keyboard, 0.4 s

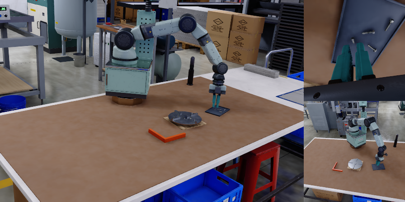R 428 704 1902, -3 98 -21, 99 0 -14, 11. Camera 739, 2 35 94, 100 -7 0

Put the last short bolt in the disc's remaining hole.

> f2 w2 k7 j1
